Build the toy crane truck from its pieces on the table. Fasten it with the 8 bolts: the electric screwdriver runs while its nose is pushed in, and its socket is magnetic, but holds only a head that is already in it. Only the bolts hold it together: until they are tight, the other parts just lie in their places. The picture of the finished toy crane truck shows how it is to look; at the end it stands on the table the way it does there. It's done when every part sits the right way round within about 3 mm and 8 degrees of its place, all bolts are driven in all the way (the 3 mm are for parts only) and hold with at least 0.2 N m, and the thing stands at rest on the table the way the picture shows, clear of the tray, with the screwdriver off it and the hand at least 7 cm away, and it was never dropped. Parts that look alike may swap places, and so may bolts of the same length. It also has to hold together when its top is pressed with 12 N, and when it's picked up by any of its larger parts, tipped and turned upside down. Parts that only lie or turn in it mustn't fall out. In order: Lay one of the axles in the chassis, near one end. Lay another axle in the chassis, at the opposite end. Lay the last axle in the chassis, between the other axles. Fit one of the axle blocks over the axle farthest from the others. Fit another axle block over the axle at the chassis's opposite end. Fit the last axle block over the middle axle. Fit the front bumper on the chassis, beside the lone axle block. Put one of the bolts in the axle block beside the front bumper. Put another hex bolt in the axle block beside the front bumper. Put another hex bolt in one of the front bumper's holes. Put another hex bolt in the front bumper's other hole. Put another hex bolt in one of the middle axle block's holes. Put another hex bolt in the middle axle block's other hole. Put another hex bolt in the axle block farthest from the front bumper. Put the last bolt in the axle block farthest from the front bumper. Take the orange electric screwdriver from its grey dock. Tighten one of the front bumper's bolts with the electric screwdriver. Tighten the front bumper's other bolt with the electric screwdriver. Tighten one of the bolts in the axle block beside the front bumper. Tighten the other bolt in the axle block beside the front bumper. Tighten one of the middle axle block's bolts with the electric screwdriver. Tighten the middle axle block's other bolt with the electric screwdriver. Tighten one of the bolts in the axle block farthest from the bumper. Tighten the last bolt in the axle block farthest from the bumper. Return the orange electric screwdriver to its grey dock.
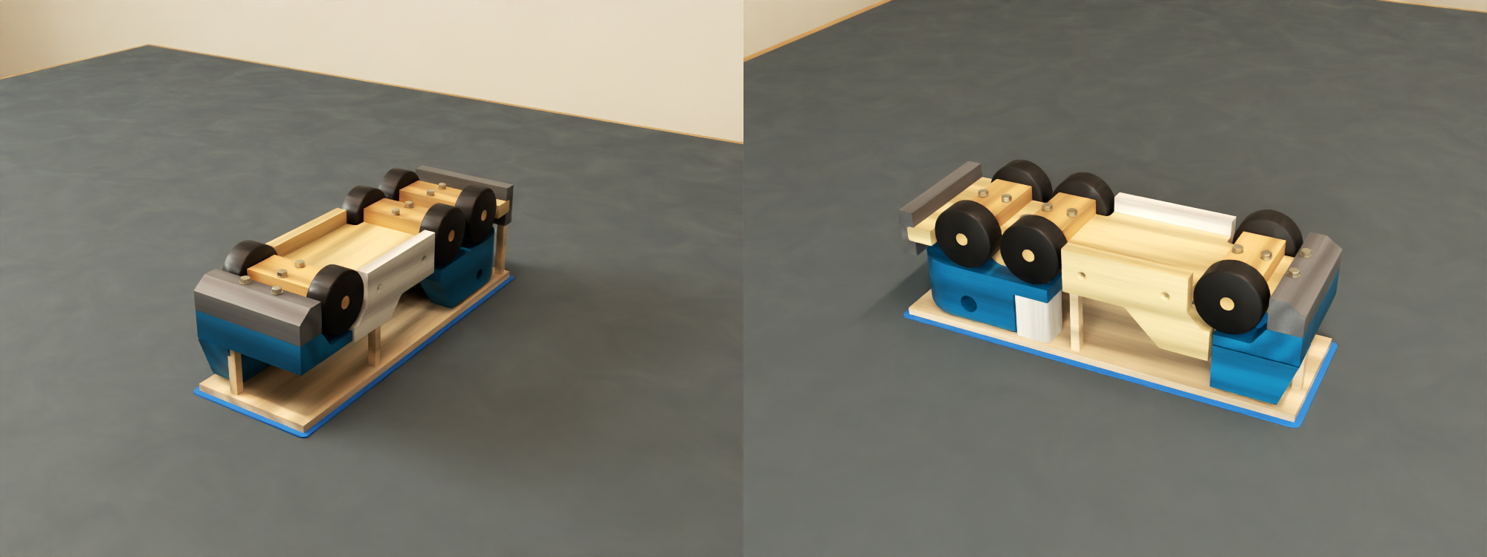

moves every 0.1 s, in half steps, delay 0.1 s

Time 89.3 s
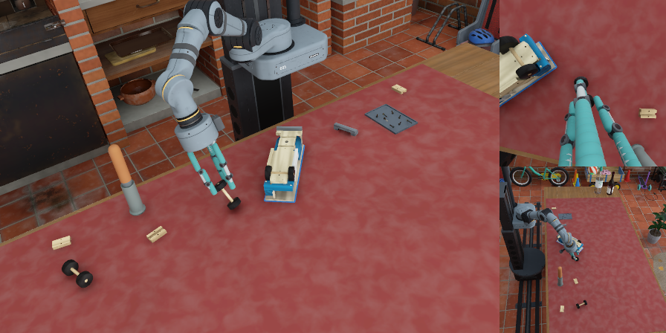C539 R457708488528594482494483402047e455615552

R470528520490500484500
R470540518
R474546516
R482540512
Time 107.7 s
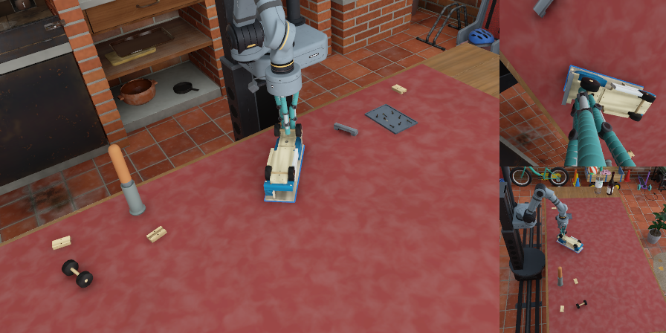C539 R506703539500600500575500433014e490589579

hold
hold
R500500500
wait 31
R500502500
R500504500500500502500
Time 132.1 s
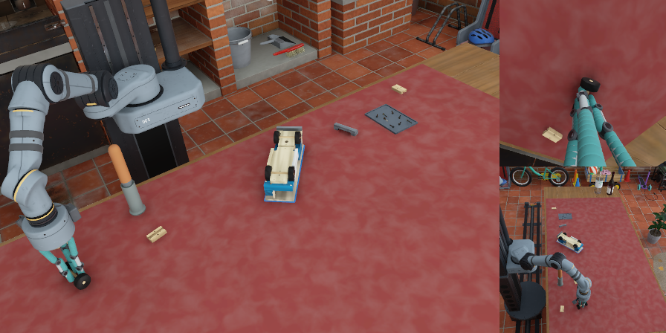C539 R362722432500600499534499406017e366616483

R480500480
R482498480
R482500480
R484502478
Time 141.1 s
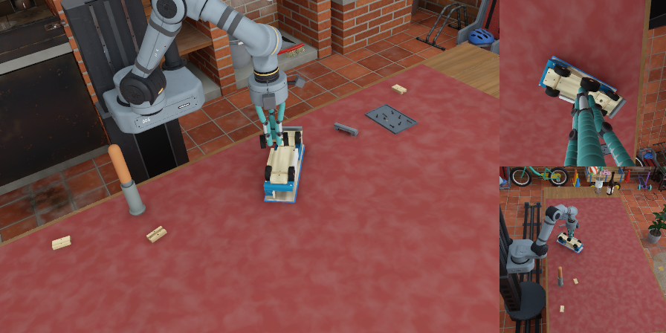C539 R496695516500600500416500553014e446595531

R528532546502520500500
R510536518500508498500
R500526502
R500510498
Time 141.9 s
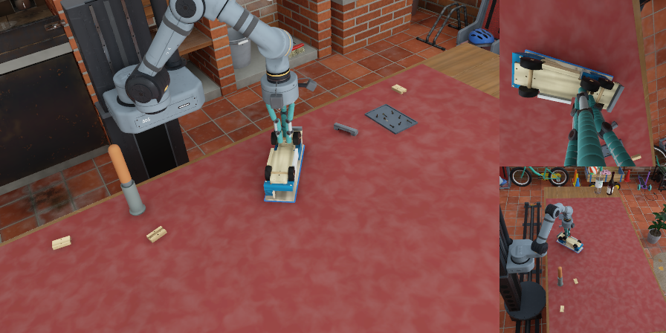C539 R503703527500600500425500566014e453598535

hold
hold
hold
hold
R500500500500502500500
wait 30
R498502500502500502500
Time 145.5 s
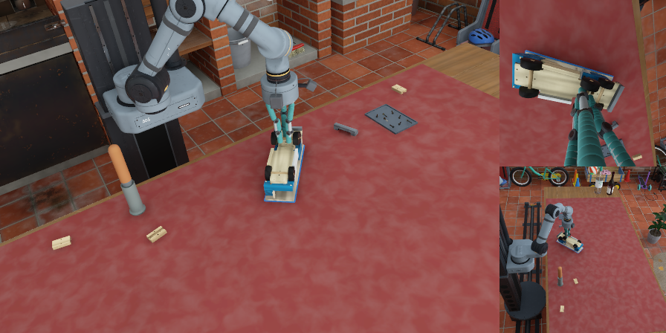C539 R503703526500600500426500567014e453598535

R500504498506500502500
R502508498
R500508498504502500500
R498506500
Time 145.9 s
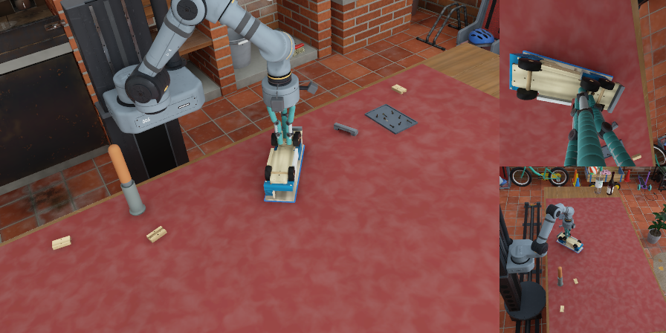C539 R503704526499600503426497567014e454599534

R500508500
R500512500
R500514498
R500514498
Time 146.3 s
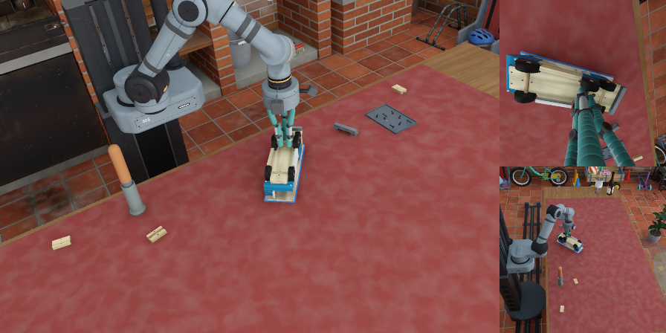C539 R503706526499600504426497567014e455599533

R500512500
R500510500
hold
hold
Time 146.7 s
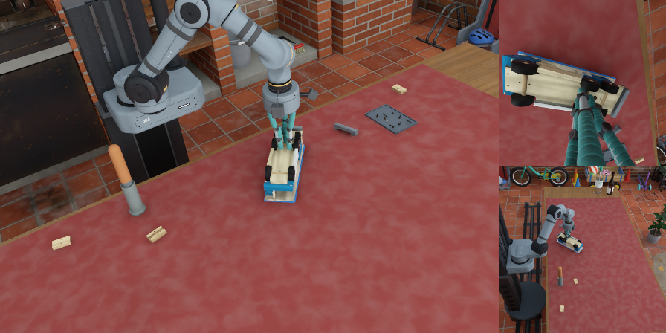C539 R503708526499600504426497567014e456601533

hold
hold
R500500500500500500514
R500500500500500500506
hold
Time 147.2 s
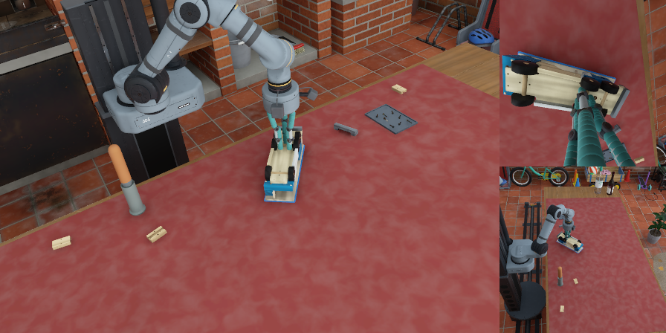C539 R503708526500600504426497567019e456600533

hold
hold
hold
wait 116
R500484500
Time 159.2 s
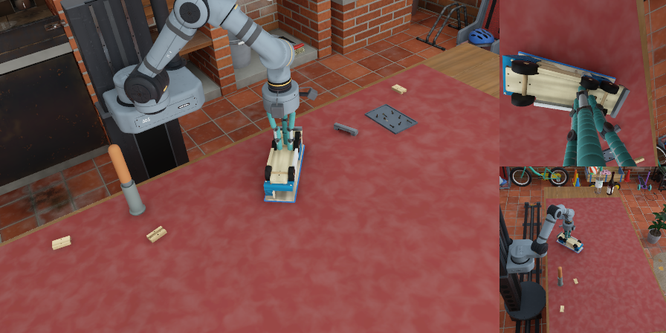C539 R503708526500600504426497567020e456600533

R500462500
R492444494500498500500
R482438486502494498505
R460452470506482492500
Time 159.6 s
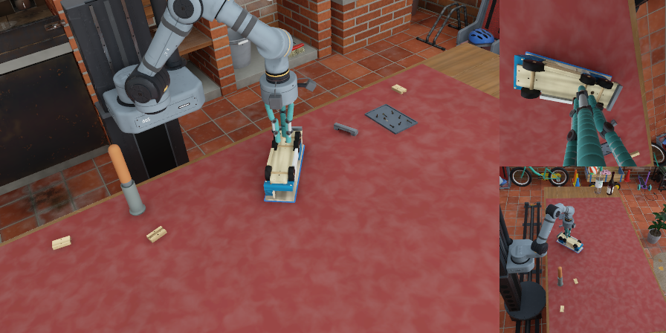C539 R501699525500600504425498566021e452597534

R434474456510470486500
R418488448512464482500
R414492448512462480500
R416496450510462480500
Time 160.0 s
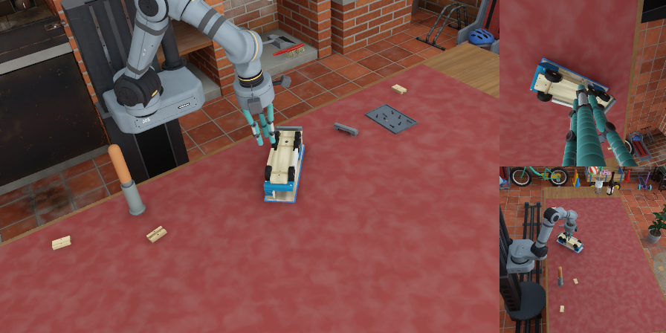C539 R487694515510599511412503548025e435591528

R416500448508462478504
R416502448508462476500
R414504448506462476506
R416502450506462474500
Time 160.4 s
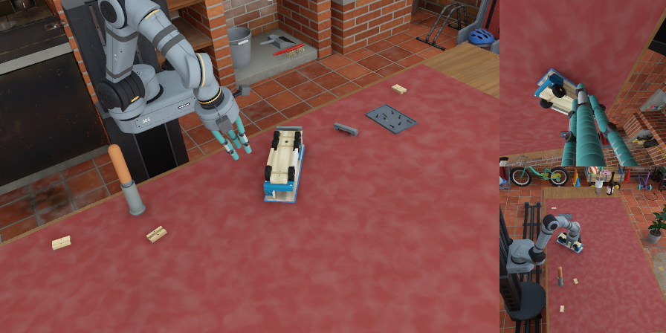C539 R468693504522595522404518522031e416589519

R418500450504464474500e428518456
R418500448502464472500
R416500452500464472505
R420500450500466470500
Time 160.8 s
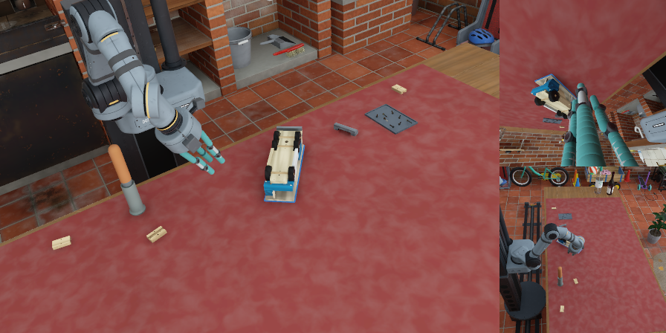C539 R450694493534588532407537496033e400593510

R420498450500466470500
R416500448498466468500
R416502448496468468503
R416508446494472468500
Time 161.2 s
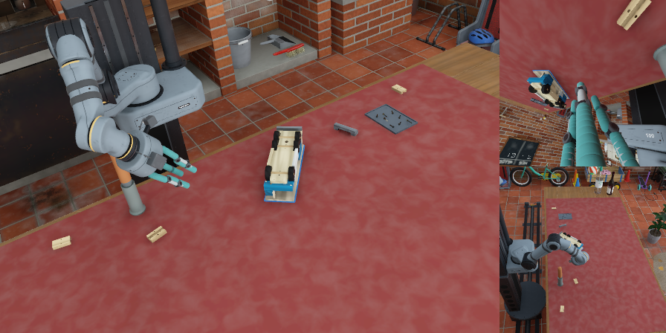C539 R432693482545579541423558474038e387599499

R418514446494474470500
R422526448494476472500
R428538452496480476500
R440556460496486484500
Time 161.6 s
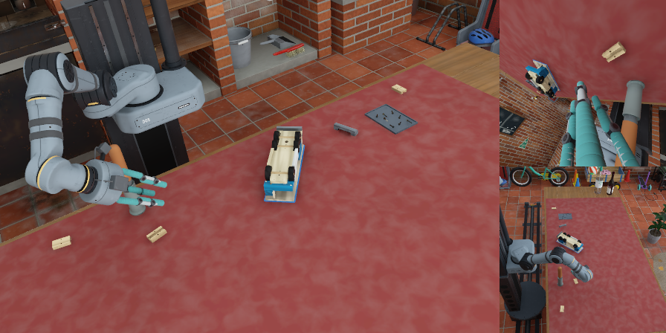C539 R414697470554570548444572459039e373612486

R452572468498494494505
R468568476498498498500
R478554482
R488530488498500502497
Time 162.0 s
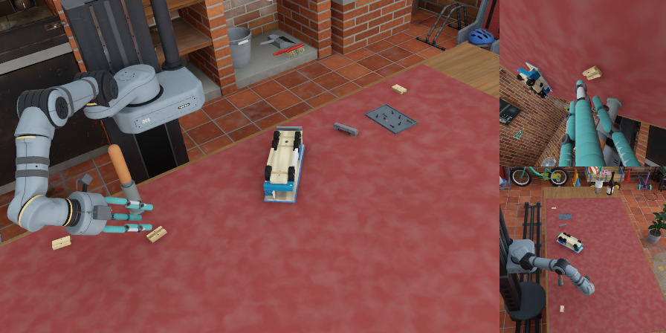C539 R404711463556566550451575456045e366628476

R496510496
hold
R502500500
hold
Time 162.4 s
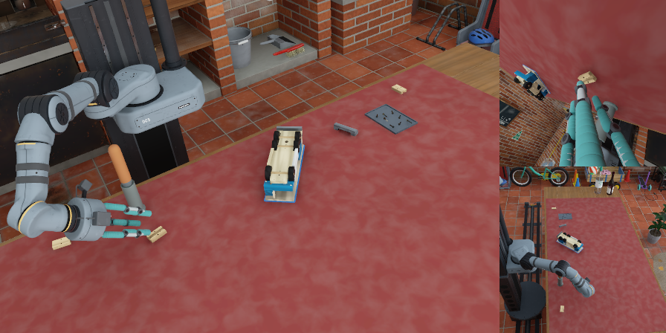C539 R403713463555567549450574456041e365631475

hold
R500500500
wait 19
R504506500
R514522498500498500500
R520532498
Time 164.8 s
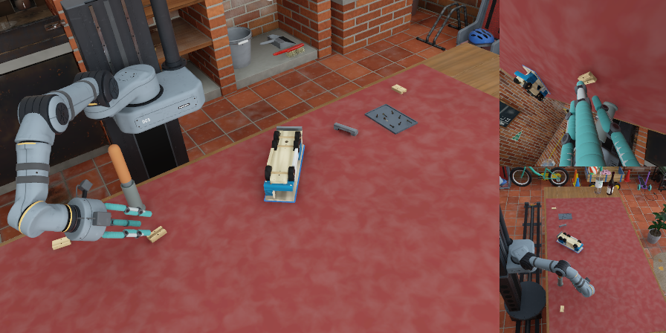C539 R403714462555567549450574456041e366631475

R516530498
R504524500
R498520502
R500516500
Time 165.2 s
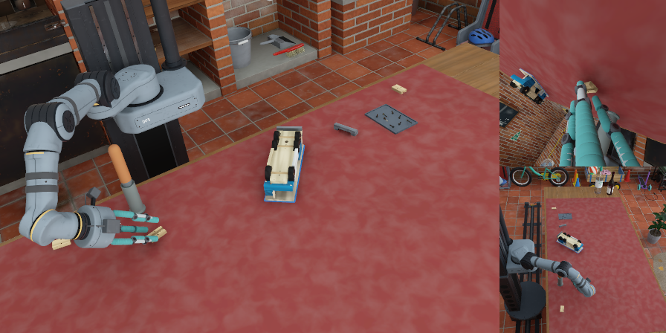C539 R406720462555567550450574455041e368636473

R500510500
hold
hold
R500504500500500500483
hold
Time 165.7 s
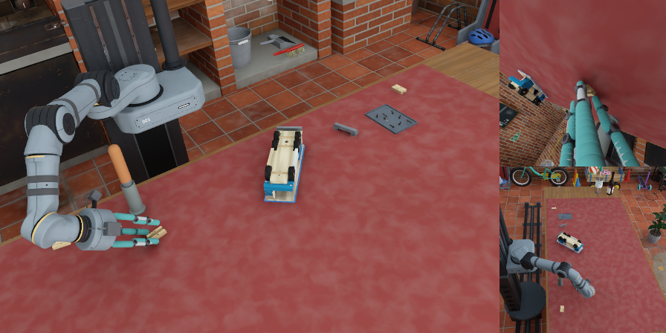C539 R406722462555567550450574455041e368637473

hold
hold
hold
hold
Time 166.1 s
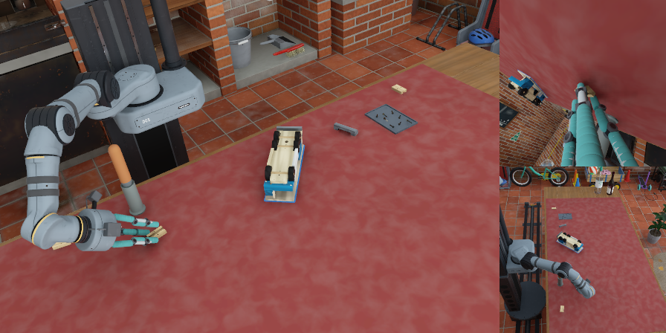C539 R406722462555567550450574455032e368638472

hold
hold
hold
hold
R500500500
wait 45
R500498500498500502500
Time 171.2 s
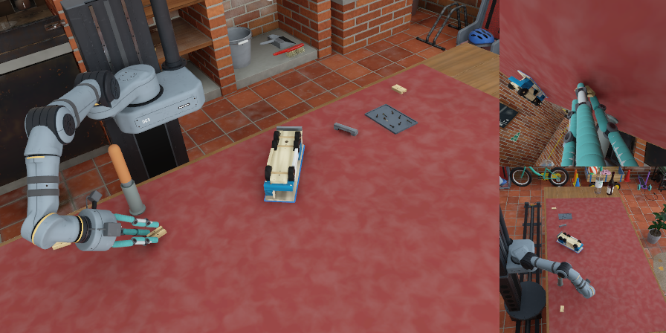C539 R406722462555567550450574455031e368638472

R498492502492508510500
R496486502486514520500
R492482500480518526500e502416548
R490482496480520528500
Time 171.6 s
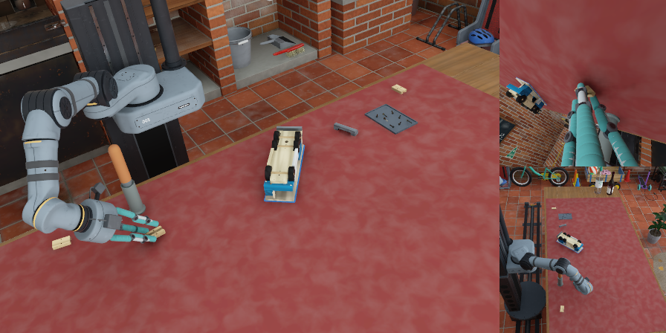C539 R406721462551576540440565454031e368629476

R486484492480522528500
R482486486482522530500
R478486480484520532500
R472486476484520534500
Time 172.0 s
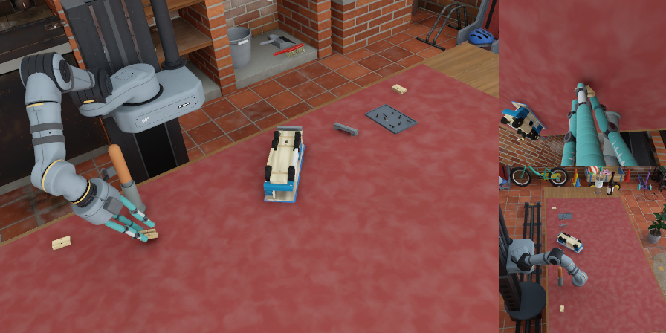C539 R402717460537591520420543458031e370612488

R470490474486522536500
R466492472486522536500
R464496468488522536500
R464496466490522538500
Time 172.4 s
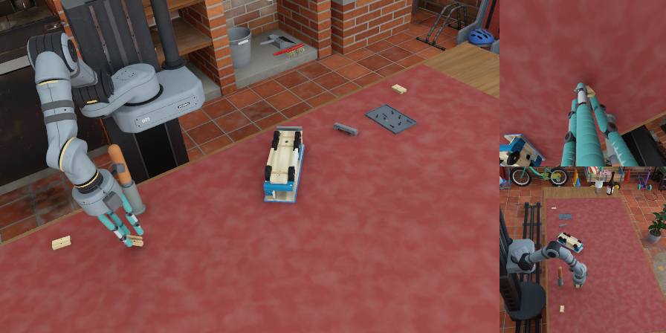C539 R395715454515599505406516469031e376604494

R464498464490522538500
R464498462492522540500
R462500464494524540500
R464504464496524540500
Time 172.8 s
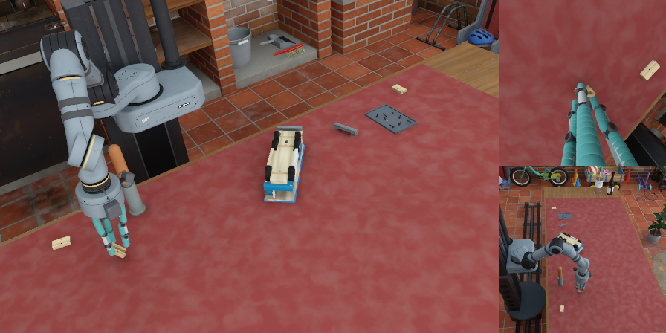C539 R387714446488599499402488485031e384603492

R468504466496522540500
R472506470498522542500
R476508474500522542500
R480508478502522540500
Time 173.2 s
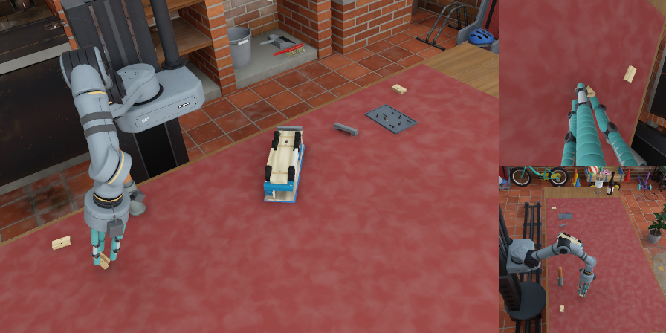C539 R381715440460592502408460502031e395611485

R486510482504522538500
R492510488504520536500
R496508492504514528500
R496508496502510520500
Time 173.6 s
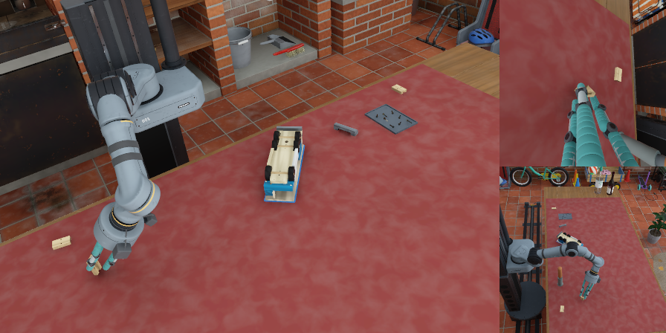C539 R379717436439578512423438514031e407626475

R496508500
R498506502
R500504502
R500504500
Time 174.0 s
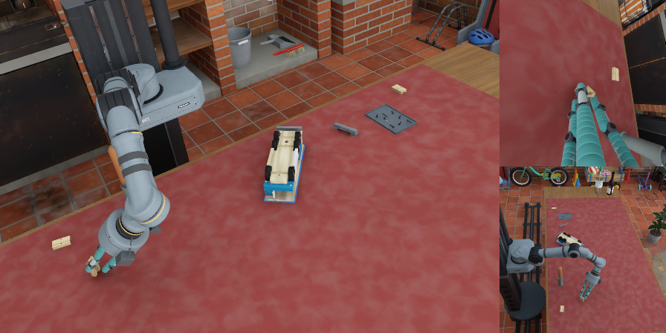C539 R378718436435574514428433516031e410633473

hold
hold
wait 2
R500500500500500500515
R500500500500500500510
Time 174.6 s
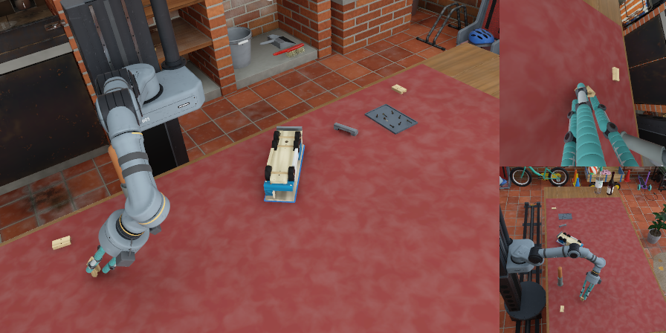C539 R378719436435574515428433516031e410633472

hold
hold
hold
hold
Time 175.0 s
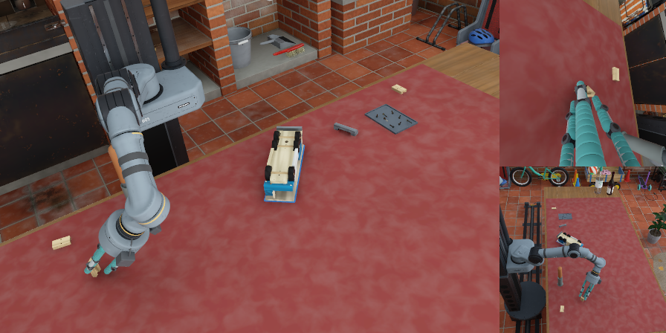C539 R378719436435574515428433516041e410633472

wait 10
R500490500
R500470500
R498458502502496494500
R494458502506488480500
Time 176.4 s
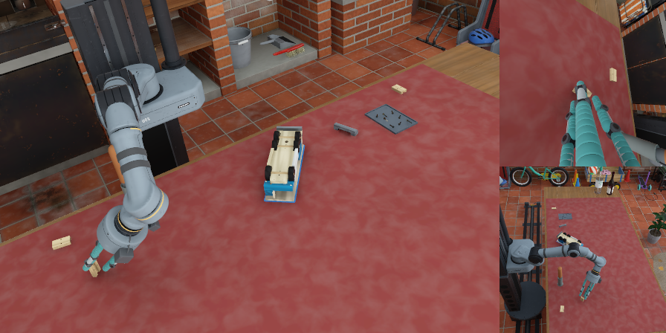C539 R378715436435575514427434516041e410631473

R492470504508482470500
R490484504508478464500
R492496502506476460500
R492500500504476460500
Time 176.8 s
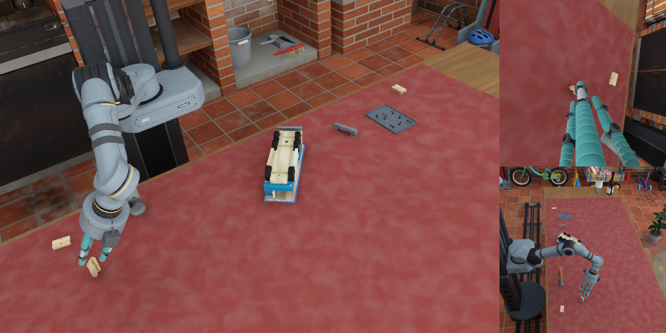C539 R376709436452587510412452501041e401618478

R490500500504474462500
R492500500502472462500
R492500502500472460500
R492500502498472460500
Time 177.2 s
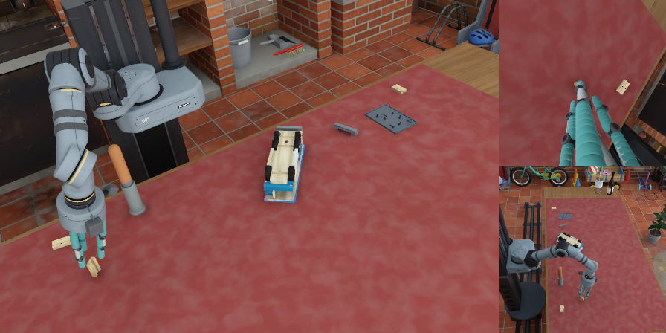C539 R375709436477597505404478481041e387610483

R490502502494472462500
R492502502492472462500
R492500502492472464500
R492500500490470464500e430510520
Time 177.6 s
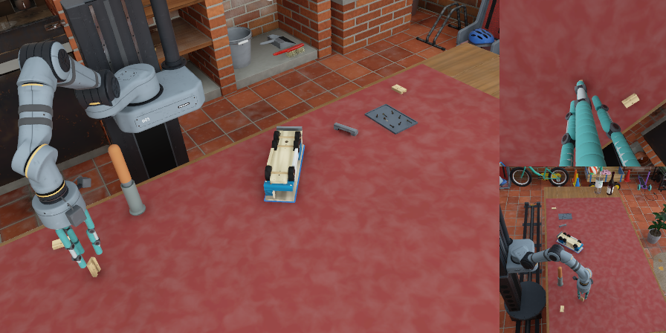C539 R373709437504600498408503460041e372606489

R492500502488470464500
R490500502486472464500
R492500502484474464500
R492502502482474464500
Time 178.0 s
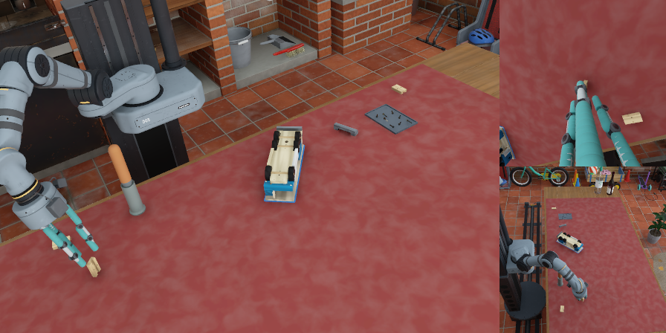C539 R371709437531595493423520440041e358608492

R490504502480476468500
R490510502482482474500
R494512502490488484500
R498506500496494492500
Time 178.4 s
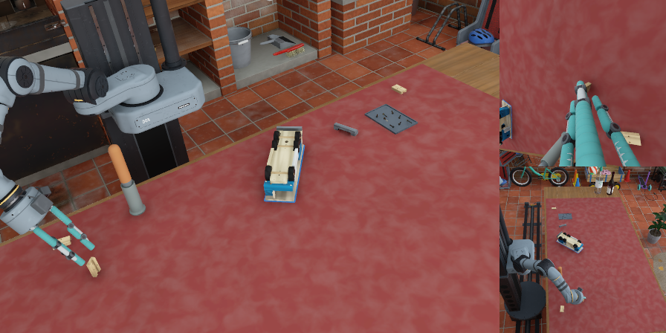C539 R369711438551585488438526426041e345614493

R500502500
hold
hold
hold
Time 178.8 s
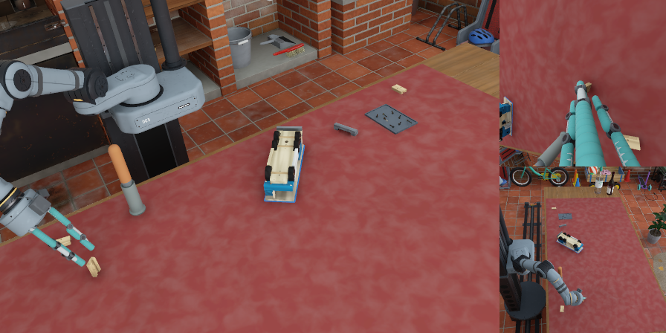C539 R369711438553584488440527424041e343615493

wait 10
R500508500
R502528500502502500500
R504538500
R502534500
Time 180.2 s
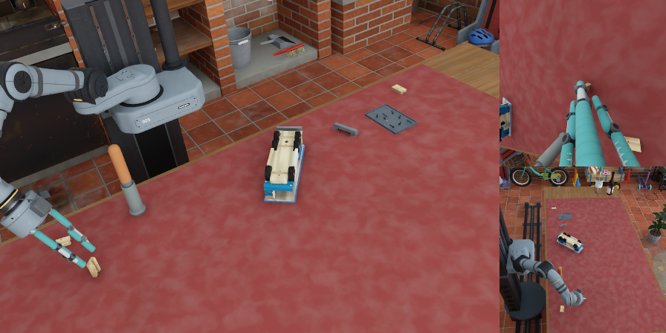C539 R369714438553584488440527425041e343617492

R500524500
R500518500
R500512498
R498508500
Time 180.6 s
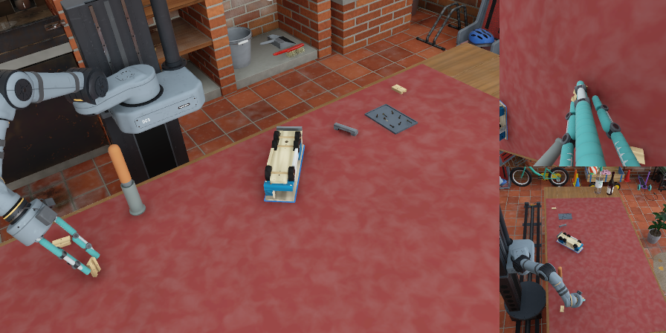C539 R369720438553584488440528425041e343620490

hold
hold
R500500500500500500483
hold
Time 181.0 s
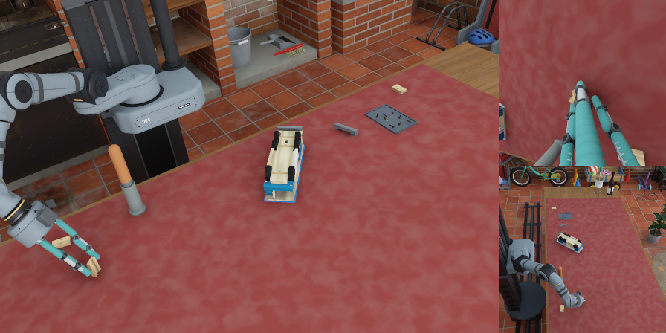C539 R369721438553584488440527425041e343621490

hold
hold
hold
hold
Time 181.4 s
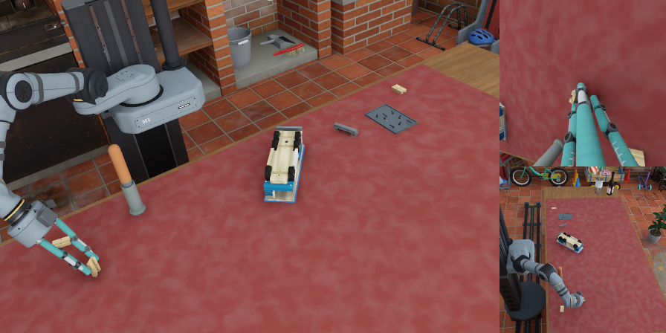C539 R369721438553584488440527425032e343621490

hold
R500500500500502500490
hold
hold
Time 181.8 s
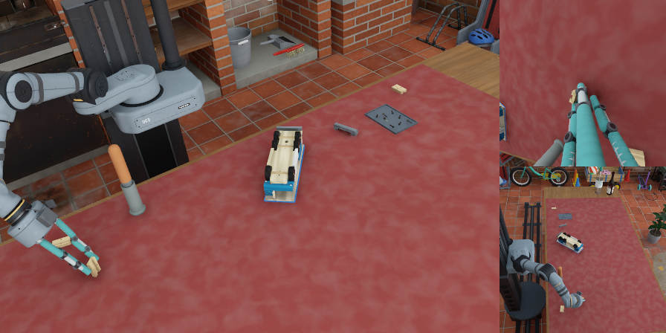C539 R369721438553584488439527426031e343621490

hold
hold
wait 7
R500500500500498504500
R500496500504498514500
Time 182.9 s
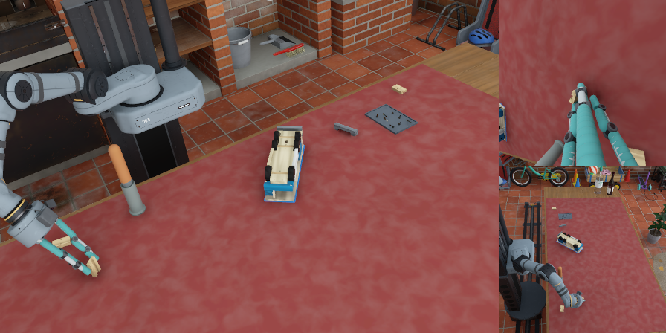C539 R369721438553584488439527426031e343621490

R502494500506500524500
R502492500508500532500
R502492500508500536500
R502494498508500536500
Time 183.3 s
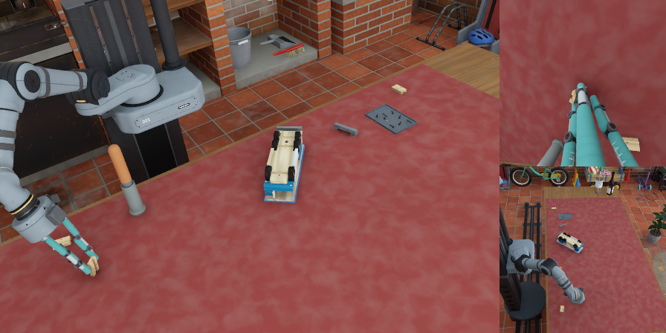C539 R369719438536593492435519426031e350616490

R502496498510500536500
R502496500510500538500
R504496500508500538500
R506498500508500538500
